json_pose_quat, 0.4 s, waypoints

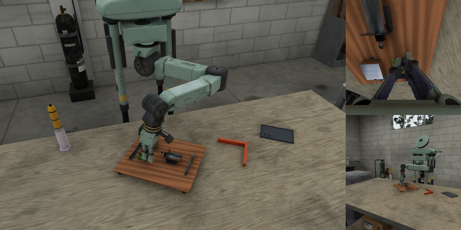R 662 -103 58, -7 -14 -99, 77 -63 4, 6. Base. Camera 1392 -207 779, -78 22 -58, 28 96 -1
{"arm": {"position": [0.662, -0.103, 0.058], "rotation": [0.051, 0.902, 0.424, -0.061], "gripper": 0.006}, "base": [0.000, 0.000, 0.000]}

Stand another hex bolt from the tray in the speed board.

{"arm": {"position": [0.662, -0.104, 0.055], "rotation": [0.050, 0.902, 0.424, -0.061], "gripper": 0.000}}
